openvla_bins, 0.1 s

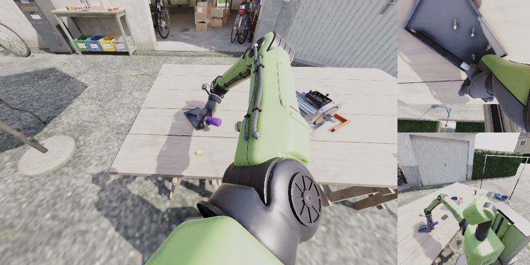R -19 -41 615, -70 55 -46, 19 76 63, 0, tips 10 59 119, 19 47 119, 6 45 75, -10 37 67. Base. Head -48 50. Camera 496, 0 -64 -77

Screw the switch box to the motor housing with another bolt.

129 127 126 125 127 131 0 128 128 128 128 128 128 128 128 128 128 128 128 128 128 128 128 128
